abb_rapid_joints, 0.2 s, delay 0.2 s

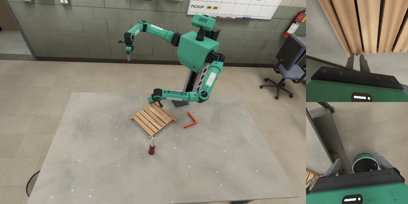R joints 110 68 -102 99 -81 95 -106, 558 -442 252, -1 0 -100, -69 -73 0, 106. L joints 67 19 -67 68 86 -86 -67, 680 46 55, -15 -37 -92, 93 -35 -1, 18. Torso joints 570. Base. Camera 1427 716 1127, -51 -46 -73, -72 69 8
T_ROB_R: MoveAbsJ [110.4,67.8,-102.2,99.2,-81.4,95.4,-105.6], vmax, fine, tool0;
T_ROB_R: g_MoveTo 105.9;
T_ROB_L: MoveAbsJ [67.1,19.3,-67.5,67.8,86.4,-85.8,-67.1], vmax, fine, tool0;
T_ROB_L: g_MoveTo 18.2;
Set_torso [570.3];
Set_base [0.0,0.0,0.0];

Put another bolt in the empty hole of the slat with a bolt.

T_ROB_R: MoveAbsJ [110.4,67.9,-102.1,99.3,-81.4,95.4,-105.6], vmax, fine, tool0;
T_ROB_L: MoveAbsJ [69.2,21.9,-69.9,76.3,82.7,-89.0,-61.0], vmax, fine, tool0;
